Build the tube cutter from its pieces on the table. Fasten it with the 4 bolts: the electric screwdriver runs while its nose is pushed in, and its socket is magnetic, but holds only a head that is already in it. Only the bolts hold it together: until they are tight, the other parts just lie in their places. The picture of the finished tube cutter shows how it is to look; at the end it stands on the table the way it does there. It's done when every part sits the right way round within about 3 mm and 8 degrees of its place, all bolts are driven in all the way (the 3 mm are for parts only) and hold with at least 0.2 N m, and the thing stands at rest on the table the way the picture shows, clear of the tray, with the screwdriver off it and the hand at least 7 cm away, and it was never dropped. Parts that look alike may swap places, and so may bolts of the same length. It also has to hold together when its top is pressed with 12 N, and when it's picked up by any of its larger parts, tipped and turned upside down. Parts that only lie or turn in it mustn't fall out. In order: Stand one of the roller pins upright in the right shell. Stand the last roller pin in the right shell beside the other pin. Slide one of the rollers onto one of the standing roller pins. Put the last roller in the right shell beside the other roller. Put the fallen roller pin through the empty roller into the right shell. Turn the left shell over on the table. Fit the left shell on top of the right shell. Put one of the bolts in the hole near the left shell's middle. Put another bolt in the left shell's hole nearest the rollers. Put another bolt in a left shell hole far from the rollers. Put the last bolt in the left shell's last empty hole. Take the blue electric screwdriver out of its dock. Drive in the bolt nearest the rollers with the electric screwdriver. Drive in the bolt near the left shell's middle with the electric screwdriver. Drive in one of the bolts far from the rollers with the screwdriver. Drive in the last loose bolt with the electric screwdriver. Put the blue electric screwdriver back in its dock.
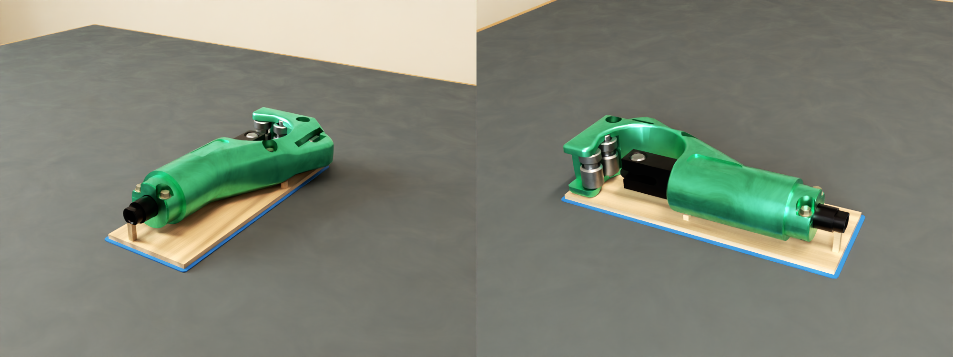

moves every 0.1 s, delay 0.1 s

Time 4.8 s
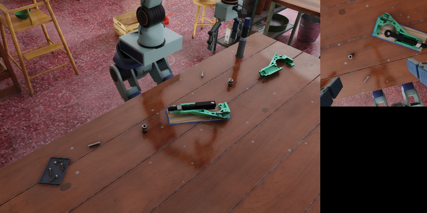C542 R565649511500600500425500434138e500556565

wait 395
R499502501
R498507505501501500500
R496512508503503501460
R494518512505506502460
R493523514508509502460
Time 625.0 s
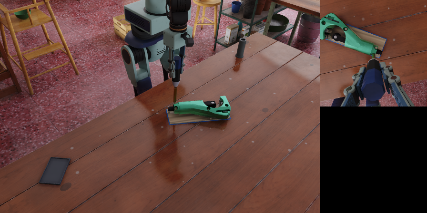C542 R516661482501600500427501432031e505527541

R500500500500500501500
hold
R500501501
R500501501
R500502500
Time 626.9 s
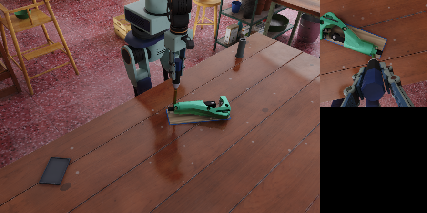C542 R516664482500600500427500432031e506528539

R499505500
hold
hold
R500504501
hold
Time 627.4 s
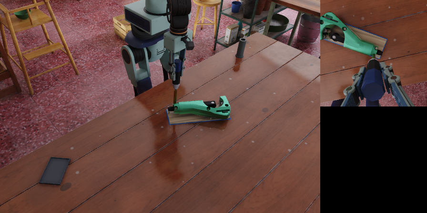C542 R516665482501600500427500432031e506528538

hold
hold
R499504500
hold
R500504501
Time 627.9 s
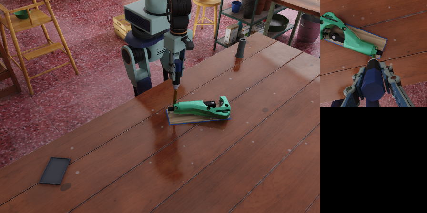C542 R516665482501600500427501432031e506528538

R500504501
hold
R499504500
R499505500
hold
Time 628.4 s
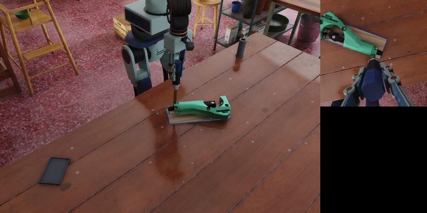C542 R516665482501600500427501432031e506528538

hold
hold
hold
R500504501
R500505501
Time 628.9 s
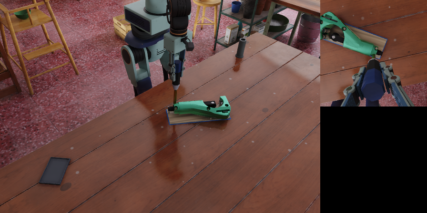C542 R516666482501600500427500432031e506528538

hold
hold
hold
hold
R499505500
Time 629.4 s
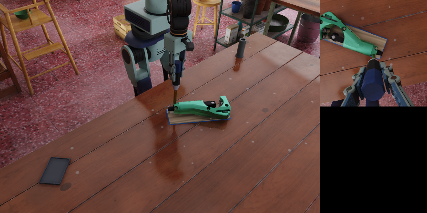C542 R516666482500600500427500432031e506528538

hold
hold
R500504501
hold
hold
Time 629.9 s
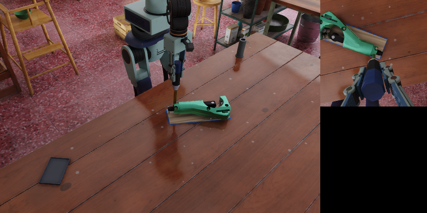C542 R516666482501600500427500432031e506529538

R499505500
hold
hold
R500504501
hold
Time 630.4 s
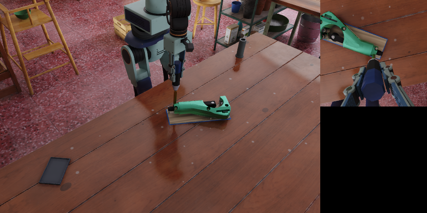C542 R516666481501600500427501432031e506529537

hold
R500505500
hold
hold
R499504501
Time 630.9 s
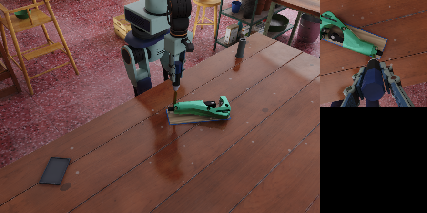C542 R516667482500600500427500431031e506529537

hold
hold
R500505500
hold
hold
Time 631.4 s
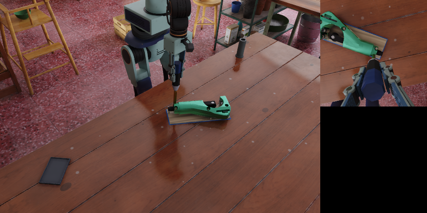C542 R516667481501600500427500432031e506529537

hold
hold
Re505502498
hold
R500505501
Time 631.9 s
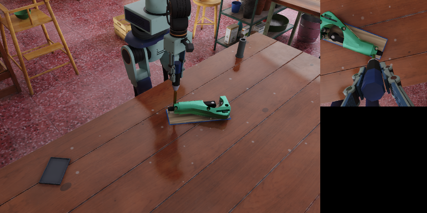C542 R516667481501600500427501432031e506529537

hold
hold
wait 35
R500501501
R500495501
R500485501
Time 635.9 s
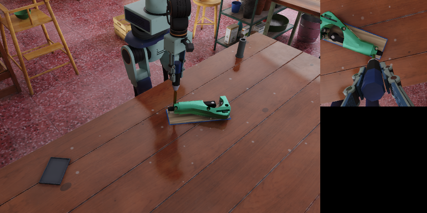C542 R516666482501600500427500432031e507529538

R500474501
R506467508
R516468519
R524474529
R528481535
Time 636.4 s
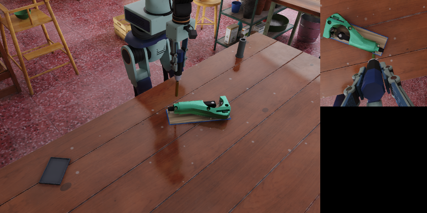C542 R521652487500600500427500432031e506521553

R531485537
R533486537
R532487537
R531489538
R531491539
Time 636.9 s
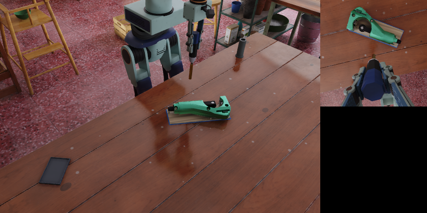C542 R536645505500600499427499432031e507517566

R531492541
R531492541
R532492539
R532493537
R533493537
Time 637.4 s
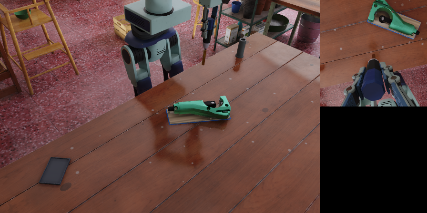C542 R554640529500600499427499432031e505516578

R533494537
R533494538
R533496539
R533497540
R534497539
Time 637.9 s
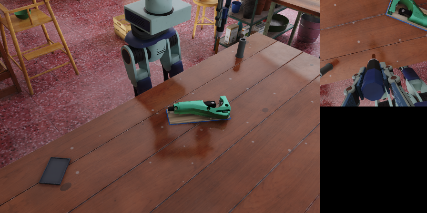C542 R570638547500600499427499432031e507516579

R534496539
R534496539
R534497539
R533499539
R533501539
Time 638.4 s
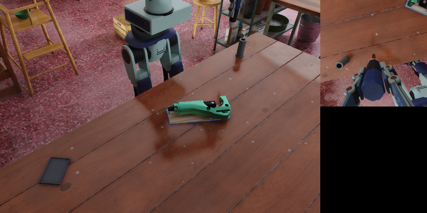C542 R591637571500600499427499432031e519518576

R532503539
R534504539
R533506538
R531509537
R526518532
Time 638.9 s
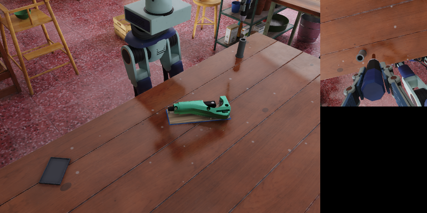C542 R607639590499600499427499432031e534523574

R521528525
R512536514
R504539504
R500536498
R499532498
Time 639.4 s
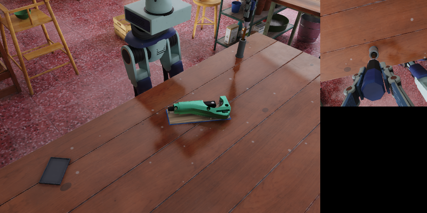C542 R616657601500600500427500432031e552534576

R499527499
R498522500
R499516500e509508497
R499512500
R500507499
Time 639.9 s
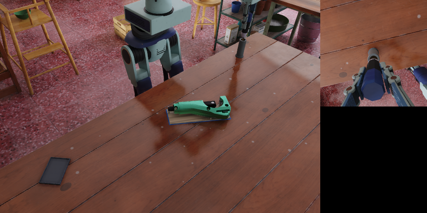C542 R616670601500600500427500432031e558539576

hold
R500498500
hold
hold
R500499500
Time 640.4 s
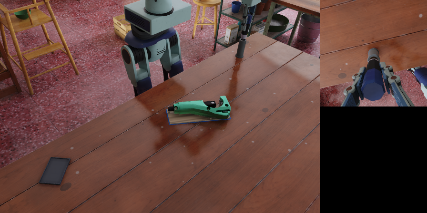C542 R616671600500600500427500432031e559539576

R500501499
R500503499500500499500
R500504499
R499504500
R499504500
R500503500
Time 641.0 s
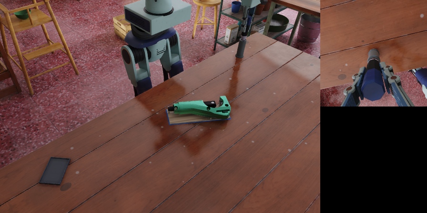C542 R616674600501600500427501432031e560540576

R500502500
R500501500
R499501500
R499502500
R500502500
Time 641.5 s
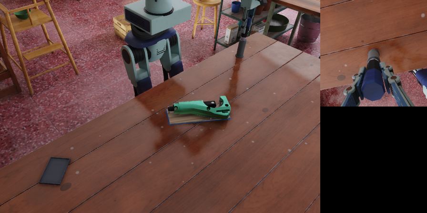C542 R616675600501600500427501432031e560540576

R500501500
R500499500
hold
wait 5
R499500500500500500515
hold
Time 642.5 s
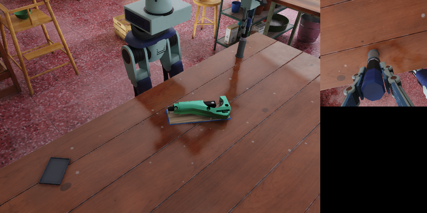C542 R616675600501600500427501432031e560540576

hold
R500500500
hold
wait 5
R500499500
R500495500
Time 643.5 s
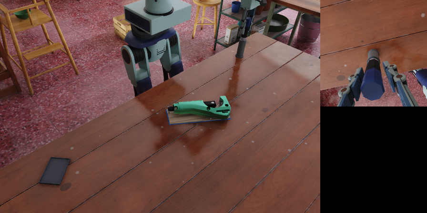C542 R616675600501600500427501432046e560540576

R500488500
R500481500
R500476500
R500473500
R501470500
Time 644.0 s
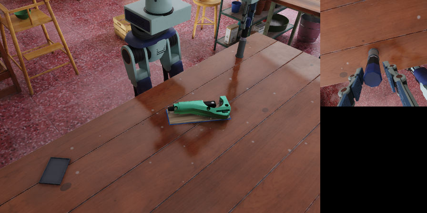C542 R616665600501600500427501432046e554535576

R501473500
R500477500
R500481500
R500484500
R500488500
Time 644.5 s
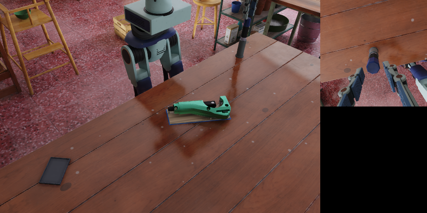C542 R616653600501600500427501432046e549531576

R500493500
R500497500
hold
R500500500
hold
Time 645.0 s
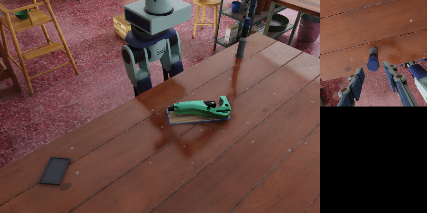C542 R616650600501600500427501432046e547530576

hold
hold
hold
hold
hold
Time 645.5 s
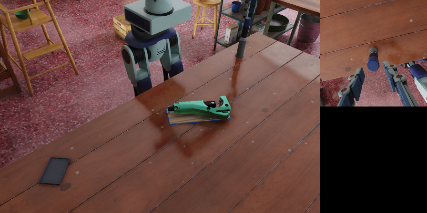C542 R616650600501600500427501432046e547530576

done
